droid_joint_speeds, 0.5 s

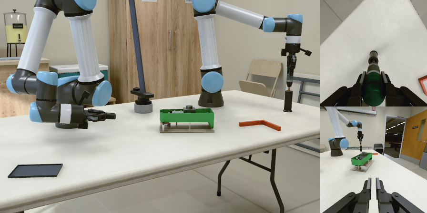R joints -57 13 139 71 43 7, 394 -367 107, 26 96 -12, 97 -26 0, 10. L joints -53 -8 116 107 90 -3, 409 671 219, -2 0 -100, 77 -64 -1, 33. Camera 1699 -909 452, -84 50 -21, 51 86 0

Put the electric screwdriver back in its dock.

[0.00, 0.00, 0.00, 0.00, 0.00, 0.00, 0.88, 0.00, 0.05, 0.11, 0.16, 0.00, 0.00, 0.73]
